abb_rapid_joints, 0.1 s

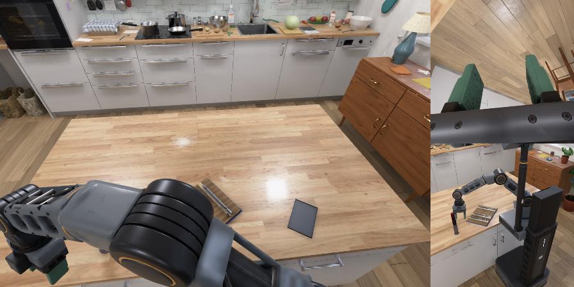R joints -69 39 75 17 64 89, 210 535 289, -23 12 -96, -46 -89 0, 56. Torso joints 555. Base. Camera 23 161 829, 73 -5 -68, -7 -100 0
MoveAbsJ [-69.3,39.3,75.5,16.7,64.0,89.2], vmax, fine, tool0;
g_MoveTo 56.5;
Set_torso [555.4];
Set_base [0.0,0.0,0.0];

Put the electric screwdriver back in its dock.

MoveAbsJ [-74.0,36.0,80.8,16.9,62.1,88.4], vmax, fine, tool0;
